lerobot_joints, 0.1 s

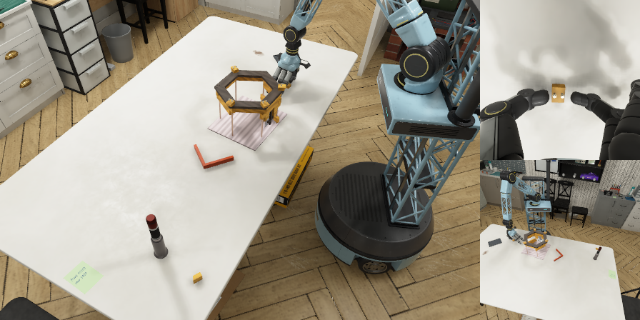R joints 38 44 8 117 -6 19 -88, 549 -290 17, 3 5 -100, 49 87 6, 36, tips 0 -31 158, 30 124 157, 0 29 160, -30 124 157. Torso joints 504. Base. Camera 581 1306 1154, 9 -67 -73, -99 -13 0
{"j1.pos": 38.5, "j2.pos": 44.0, "j3.pos": 7.6, "j4.pos": 117.2, "j5.pos": -6.3, "j6.pos": 19.2, "j7.pos": -87.9, "grip.pos": 23, "thumb_x.pos": 0.0, "thumb_y.pos": -30.5, "thumb_z.pos": 157.7, "index_x.pos": 30.3, "index_y.pos": 124.3, "index_z.pos": 157.0, "middle_x.pos": 0.0, "middle_y.pos": 28.5, "middle_z.pos": 160.5, "ring_x.pos": -30.3, "ring_y.pos": 124.4, "ring_z.pos": 157.1, "t1.pos": 504.2, "forward.pos": 0.0, "left.pos": 0.0, "turn_left.pos": 0.0}

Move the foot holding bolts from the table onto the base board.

{"j1.pos": 38.4, "j2.pos": 44.8, "j3.pos": 7.3, "j4.pos": 117.1, "j5.pos": -6.3, "j6.pos": 18.5, "j7.pos": -87.6, "grip.pos": 23, "thumb_x.pos": 0.0, "thumb_y.pos": -30.8, "thumb_z.pos": 157.8, "index_x.pos": 30.3, "index_y.pos": 124.0, "index_z.pos": 157.4, "middle_x.pos": 0.0, "middle_y.pos": 28.6, "middle_z.pos": 160.4, "ring_x.pos": -30.3, "ring_y.pos": 124.4, "ring_z.pos": 157.1, "t1.pos": 504.2, "forward.pos": 0.0, "left.pos": -0.1, "turn_left.pos": 0.0}
